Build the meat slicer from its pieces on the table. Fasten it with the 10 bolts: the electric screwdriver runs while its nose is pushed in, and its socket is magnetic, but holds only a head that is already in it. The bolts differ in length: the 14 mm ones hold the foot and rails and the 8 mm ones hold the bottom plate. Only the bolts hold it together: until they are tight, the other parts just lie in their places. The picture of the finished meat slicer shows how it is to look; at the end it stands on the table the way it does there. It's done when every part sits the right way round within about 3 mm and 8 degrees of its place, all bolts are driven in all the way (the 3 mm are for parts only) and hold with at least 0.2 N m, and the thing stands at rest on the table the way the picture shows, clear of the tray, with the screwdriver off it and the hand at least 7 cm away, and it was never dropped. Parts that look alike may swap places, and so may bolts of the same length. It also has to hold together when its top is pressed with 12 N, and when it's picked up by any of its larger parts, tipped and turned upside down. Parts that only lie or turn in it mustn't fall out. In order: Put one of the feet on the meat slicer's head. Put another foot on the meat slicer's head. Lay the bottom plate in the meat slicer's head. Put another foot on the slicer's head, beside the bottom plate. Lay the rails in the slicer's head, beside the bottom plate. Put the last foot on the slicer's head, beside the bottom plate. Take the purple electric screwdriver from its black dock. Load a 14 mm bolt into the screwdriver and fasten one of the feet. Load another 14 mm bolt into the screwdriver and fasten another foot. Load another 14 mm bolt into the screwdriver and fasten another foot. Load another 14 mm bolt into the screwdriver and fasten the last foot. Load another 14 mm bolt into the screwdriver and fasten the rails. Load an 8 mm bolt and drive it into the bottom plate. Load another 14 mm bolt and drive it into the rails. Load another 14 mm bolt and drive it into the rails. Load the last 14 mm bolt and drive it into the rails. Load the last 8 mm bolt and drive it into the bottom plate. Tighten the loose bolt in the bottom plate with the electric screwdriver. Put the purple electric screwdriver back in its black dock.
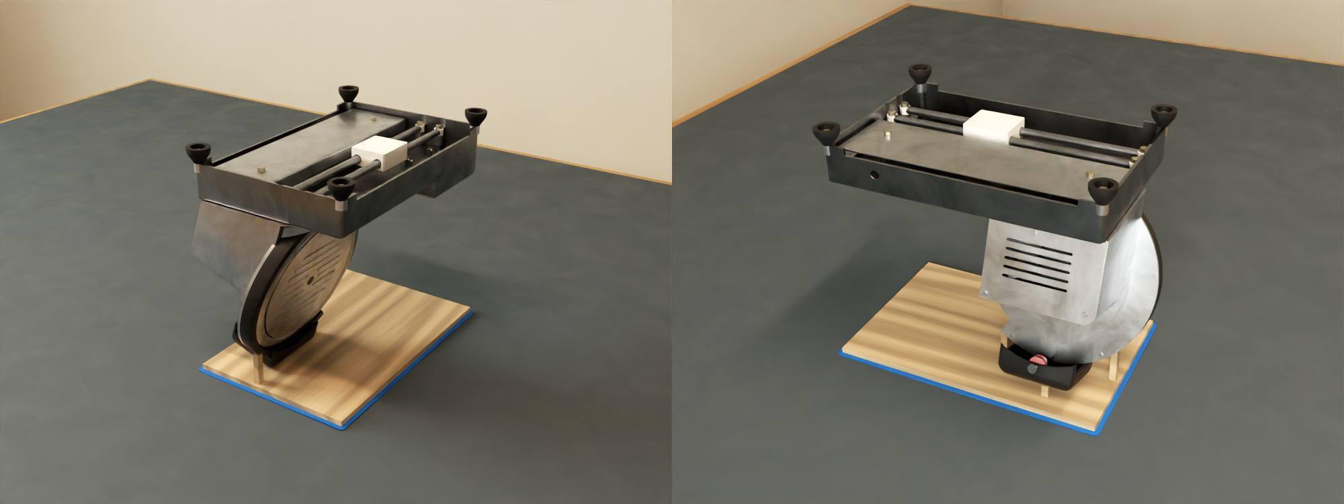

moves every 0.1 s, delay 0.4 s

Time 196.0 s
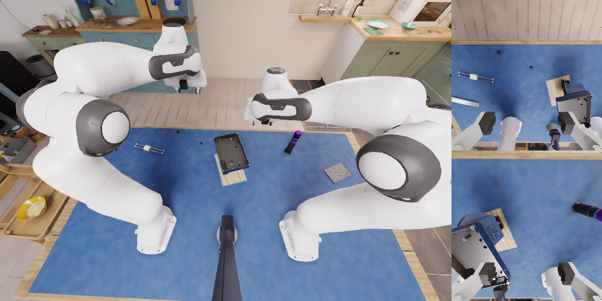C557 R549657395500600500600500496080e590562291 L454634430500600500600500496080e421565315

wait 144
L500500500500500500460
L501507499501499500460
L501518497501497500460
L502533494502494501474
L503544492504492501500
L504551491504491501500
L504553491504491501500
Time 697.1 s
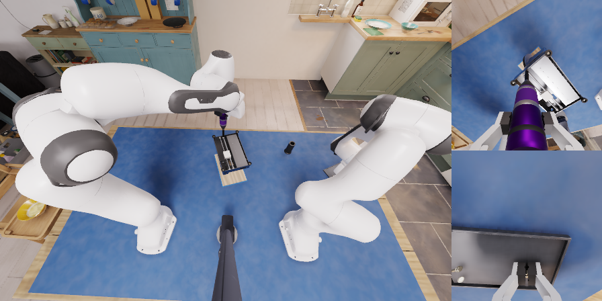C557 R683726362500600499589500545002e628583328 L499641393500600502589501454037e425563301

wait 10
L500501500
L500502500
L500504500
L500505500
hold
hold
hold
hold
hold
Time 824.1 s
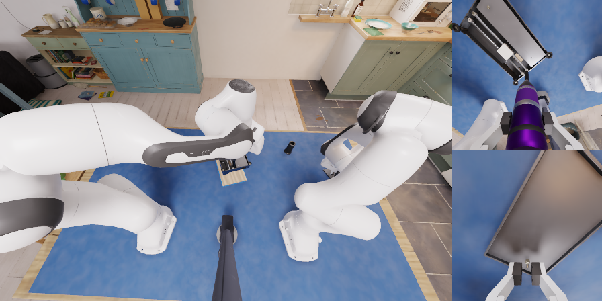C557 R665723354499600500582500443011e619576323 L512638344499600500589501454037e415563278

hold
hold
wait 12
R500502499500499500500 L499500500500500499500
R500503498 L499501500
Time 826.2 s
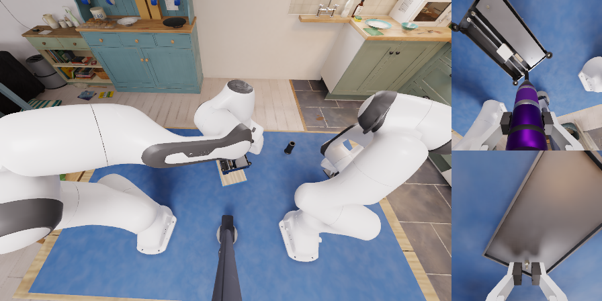C557 R665724353499600500583500444011e620576323 L512638344500600500589500454037e414563278

hold
R500501500
hold
hold
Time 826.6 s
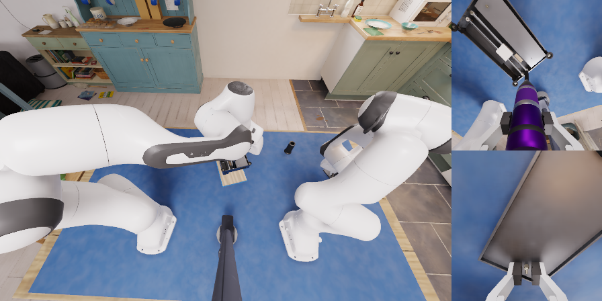C557 R665726353499600500582500443011e621577324 L512639344500600500589500454037e414563278

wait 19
L500500500
L500501500
R500500500500500500495 L500502500
L500502500
L500502500
L500501500
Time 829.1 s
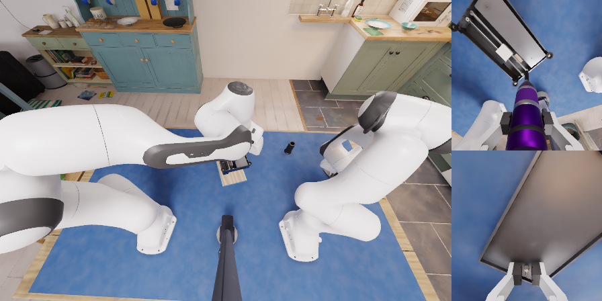C557 R665726353499600500582500443011e622578325 L512639344500600500589500454037e414563278

L500501500
R500500500500500500497
hold
hold
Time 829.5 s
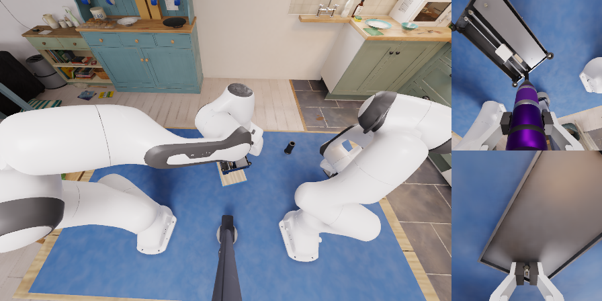C557 R665726353499600500582500443006e622578325 L512641344500600500589500454037e415563278

hold
R501498501
R503498504
R507498508
R507500508
R506501506
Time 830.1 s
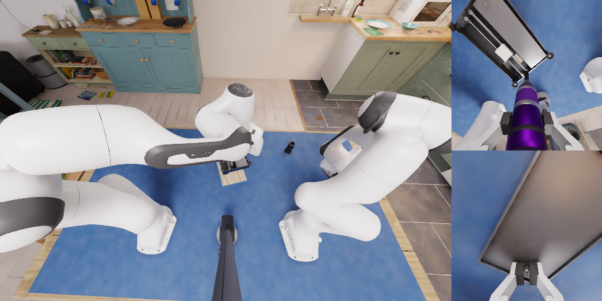C557 R665726353499600500582500443006e622578325 L512641344500600500589500454037e415563278

R502502503500500500506
hold
hold
hold
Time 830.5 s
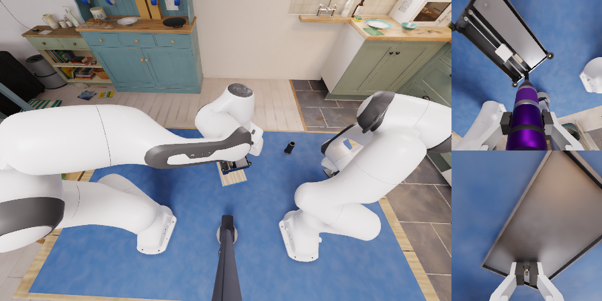C557 R667725356499600500582500443006e622578325 L512641344500600500589500454037e415563278

hold
hold
hold
hold
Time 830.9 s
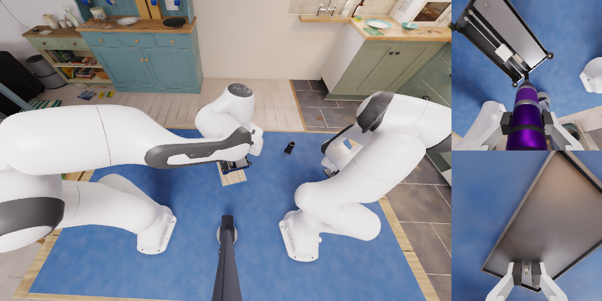C557 R668726356499600500582500443012e622579326 L512641344500600500589500454037e415563278

R499500498
R497500495
R496500493
R495500493
R496500493
R498501496
hold
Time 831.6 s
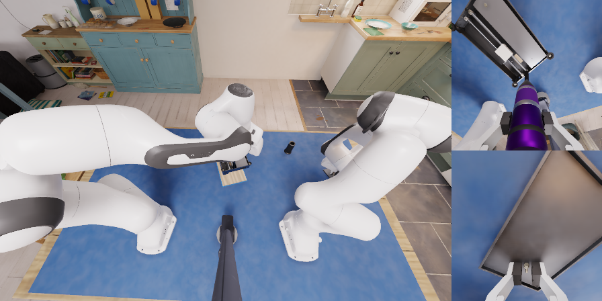C557 R667726355499600500583500444012e622578325 L512641344500600500589500454037e415563278

hold
hold
hold
hold
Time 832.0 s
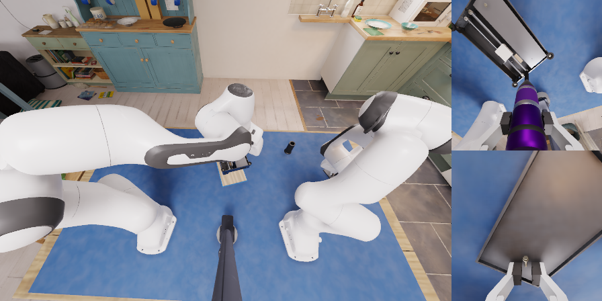C557 R666726353500600500582500443012e622578324 L512641344500600500589500454037e415563278

Re508499492 Le503501495
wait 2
L500500500
hold
R500500500
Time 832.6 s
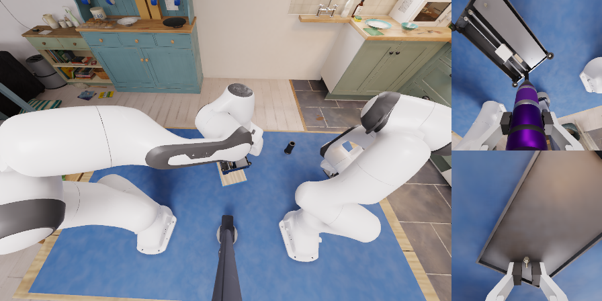C557 R666726353500600500582500443012e623578324 L512641344500600500589500454037e415563278

hold
hold
hold
hold
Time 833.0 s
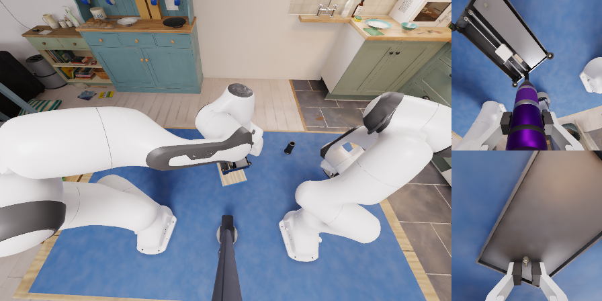C557 R666726353499600500582500443012e624578323 L512641344500600501589500454037e415563277

hold
hold
hold
hold
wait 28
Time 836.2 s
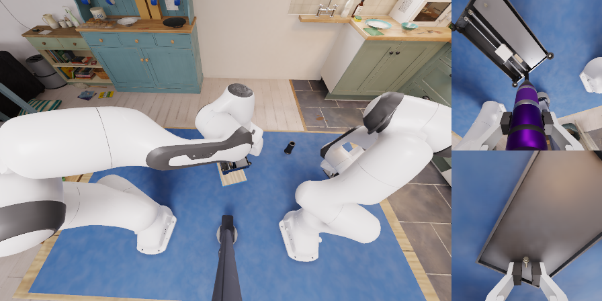C557 R666726353499600500582500443012e624578323 L512641344500600501589500454037e415563277

R500500500500500500494
L500502500
L500503500
L500504500
L500505500
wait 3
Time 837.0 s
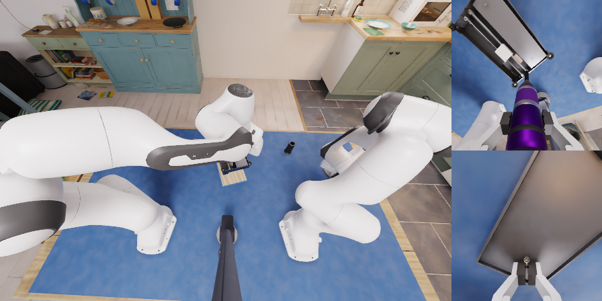C557 R666726353499600500582500443003e624578323 L512641344500600500589500454037e415563277

hold
hold
L500504500
hold
